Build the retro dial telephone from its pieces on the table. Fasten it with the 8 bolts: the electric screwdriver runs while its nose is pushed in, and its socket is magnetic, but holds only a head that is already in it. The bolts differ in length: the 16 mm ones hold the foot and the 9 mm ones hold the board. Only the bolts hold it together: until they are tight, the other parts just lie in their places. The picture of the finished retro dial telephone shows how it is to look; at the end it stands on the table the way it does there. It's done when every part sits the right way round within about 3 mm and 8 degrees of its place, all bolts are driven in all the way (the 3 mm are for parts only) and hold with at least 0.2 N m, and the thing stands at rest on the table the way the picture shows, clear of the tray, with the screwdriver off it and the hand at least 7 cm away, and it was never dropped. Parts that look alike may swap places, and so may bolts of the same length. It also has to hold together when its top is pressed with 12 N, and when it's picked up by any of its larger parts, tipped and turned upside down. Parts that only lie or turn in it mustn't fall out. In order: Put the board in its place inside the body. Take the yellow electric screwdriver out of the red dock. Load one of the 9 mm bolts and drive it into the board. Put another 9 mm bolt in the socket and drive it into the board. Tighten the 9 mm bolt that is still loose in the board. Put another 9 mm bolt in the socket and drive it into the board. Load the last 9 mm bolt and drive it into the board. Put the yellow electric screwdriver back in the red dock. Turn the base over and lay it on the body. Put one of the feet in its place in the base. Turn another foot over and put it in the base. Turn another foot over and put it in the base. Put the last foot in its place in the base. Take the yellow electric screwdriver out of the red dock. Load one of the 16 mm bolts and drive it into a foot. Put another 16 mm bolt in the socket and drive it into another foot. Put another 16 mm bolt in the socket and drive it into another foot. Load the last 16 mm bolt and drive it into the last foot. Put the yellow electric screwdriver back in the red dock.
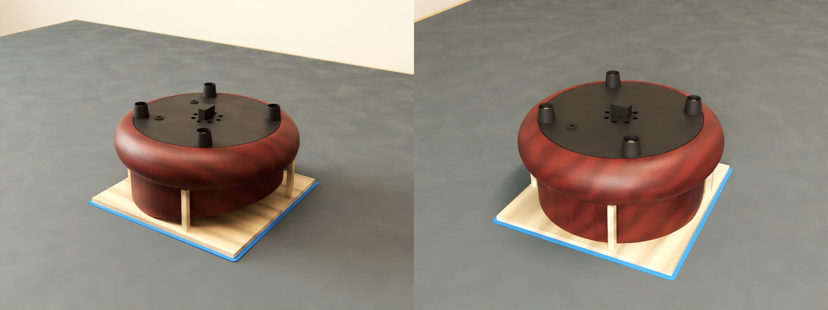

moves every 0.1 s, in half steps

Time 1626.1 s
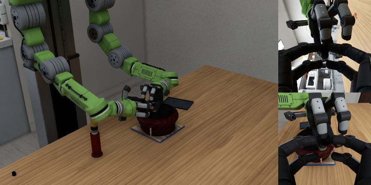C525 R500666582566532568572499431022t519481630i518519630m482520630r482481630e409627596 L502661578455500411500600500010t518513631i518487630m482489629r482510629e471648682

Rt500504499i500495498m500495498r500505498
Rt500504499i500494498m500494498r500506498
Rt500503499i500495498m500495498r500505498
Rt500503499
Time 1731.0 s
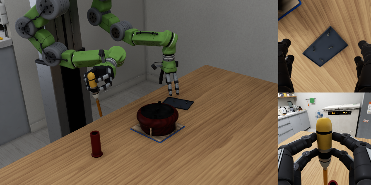C525 R453633569470512405405510531022t519481645i518519645m482519645r482481645e398629651 L532686669500600500473500596126t519574647i518426647m482426647r482574647e473624719

R525496527518500471500
R526508529518500471500
R526514529520500470500
R526518531522502470500
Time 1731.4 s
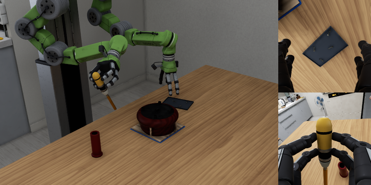C525 R459635575476532408409527533022t518481645i518519645m482519645r482481645e400628650 L532686669500600500473500596126t519574647i518426647m482426647r482574647e473624719

R527522534521502472500
R526528536521504472500
R523534541523506473500
R523538547525506474500
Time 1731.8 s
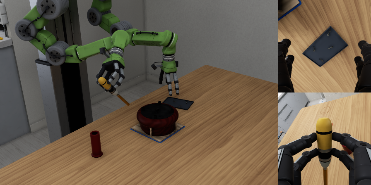C525 R465642584482551416418539541022t518481645i518519645m482519645r482481645e402628649 L532686669500600500473500596126t519574647i518426647m482426647r482574647e473624719

R523542552525506474500e507508499
R524544554524508476500
R523544556526510476500
R522540558528510477500
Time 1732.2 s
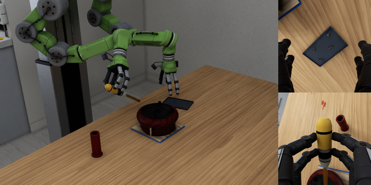C525 R471653596489568427428545553022t519481645i518519645m482519645r482481645e404628649 L532686669500600500473500596126t519574647i518426647m482426647r482574647e473625719

R521540562529512480500
R519538565529512480500
R520536568529512480500e507506499
R519538570529514484500
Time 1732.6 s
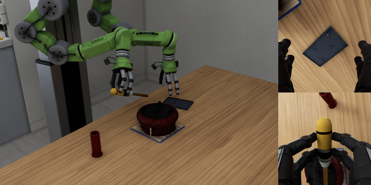C525 R476662610495582444441543568022t519481645i518519645m482519645r482481645e404628649 L532686669500600500473500596126t519574647i518426647m482426647r482574647e473625719

R519540570530514487500
R518544574532516488500
R512550576532516488500t500528486
R510552581531516490500
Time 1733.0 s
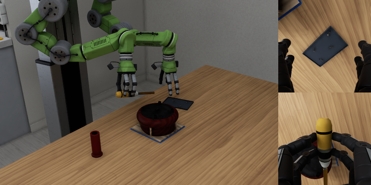C525 R481673627498593464453531583022t519481645i518519645m482519645r482481645e406627649 L532686669500600500473500596126t519574647i518426647m482426647r482574647e473626719

R507554582530516492500
R508558576529516493500
R507562569527514494500
R505568562524512495500
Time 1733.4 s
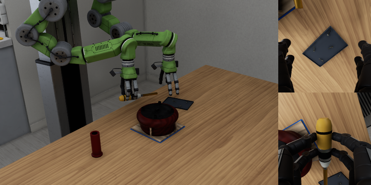C525 R483686644500599484465515592022t519481645i518519645m482519645r482481645e406629649 L532686670500600500473500596126t519574647i518426647m482426647r482574647e473626719

R502576554521512498500
R500572544516510498500
R498564534514506498500
R497546523510504498500
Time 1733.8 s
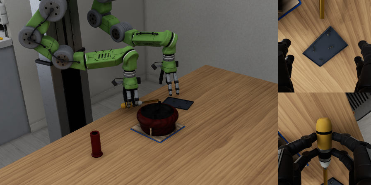C525 R483702654499600496471503596022t519481645i518519645m482519645r482481645e407633649 L532686669500600500473500596126t519574647i518426647m482426647r482574647e473626719

R496528514505504498500
hold
R499502502
R500498500
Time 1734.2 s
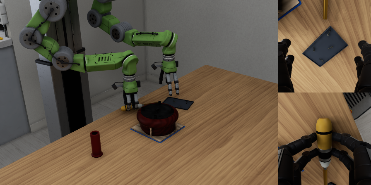C525 R483706656500600499473501596022t519481645i518519645m482519645r482481645e407634649 L532686669500600500473500596126t519574647i518426647m482426647r482574647e473626719

hold
hold
hold
hold
hold
hold
hold
hold
hold
hold
hold
hold
hold
hold
hold
hold
hold
hold
hold
hold
Rr500540475
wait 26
Rm500460476
hold
hold
hold
hold
hold
hold
hold
hold
hold
R496498500 Lt500496500i500505500m500504500r500495500
R489496500 L499500502500504500500t500495500m500505500
R487496501501498498500 L499504502501508498500t500492500i500508500m500508500r500492500
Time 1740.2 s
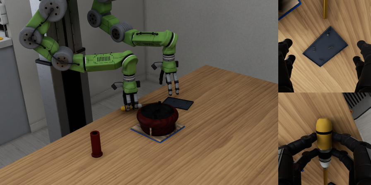C525 R482705656500600499473501596022t519481645i518519645m482519645r482481645e406634649 L532686670500600500474500597124t519570647i518430647m482430647r482570647e473626719

L503508503499510497500t500490500i500511500m500511500r500489500
R496498500500500500500 L505510504498516499500t500491500i500511500m500511500r500489500
L507514503498520499500t500493499i500510499m500510499r500489499
L509518504499524497500t500495499i500510499m500510499r500489499
